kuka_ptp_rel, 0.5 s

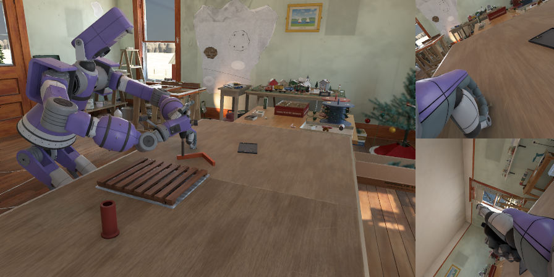R joints 106 56 -97 86 56 45 121, 615 -142 1009, 0 94 33, 99 -4 12, 0, tips 67 95 79, 21 34 77, 5 29 63, -11 28 59. L joints 103 12 -87 72 43 -111 148, 595 102 758, 18 2 -98, -3 -100 -3, 0, tips 17 -40 106, 19 -51 108, 7 -45 63, -10 -43 56. Torso joints 328. Base. Camera 903 -1244 1237, -17 94 -29, 98 18 2

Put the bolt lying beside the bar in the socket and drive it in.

R: PTP_REL {A1 0.00, A2 -0.07, A3 -0.03, A4 -0.13, A5 -0.02, A6 0.04, A7 0.07}
L: PTP_REL {A1 -0.05, A2 -0.28, A3 -0.32, A4 -0.65, A5 -0.03, A6 0.41, A7 0.24}
L: GRIP(0.5)
